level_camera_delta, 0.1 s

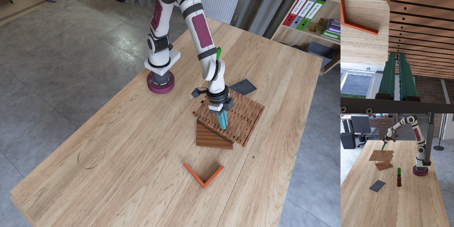R 212 525 253, 36 89 -28, 57 2 82, 6. Camera 725, 0 87 50, 100 0 0

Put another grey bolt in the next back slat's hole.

R500502500500500500494
